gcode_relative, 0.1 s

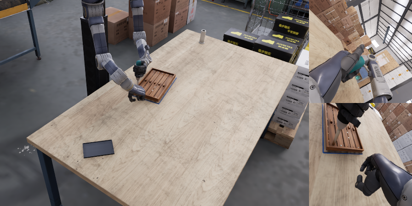R 519 -358 63, 0 0 -100, 48 88 0, 4, tips 18 33 106, 18 61 108, 6 44 75, -10 40 66, -21 39 60. L 418 -282 213, -29 -92 25, -96 28 -6, 0, tips 65 -96 78, 21 -39 83, 5 -31 72, -11 -28 66, -29 -47 76. Base. Camera 1277 -1450 1115, -40 68 -62, 83 55 7

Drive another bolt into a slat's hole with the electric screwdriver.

T1 G91 G1 X0.0 Y0.0 Z0.0 A0.0 B0.0 C0.0 S4.0
